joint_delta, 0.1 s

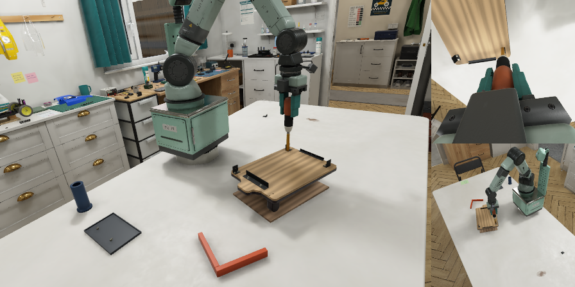R joints -34 27 -27 120 20 37 102, 396 54 232, 0 0 -100, -95 31 0, 34. Camera 717 -763 517, -57 71 -41, 80 59 -8

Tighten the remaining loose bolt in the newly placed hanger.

R501503502503503494498490
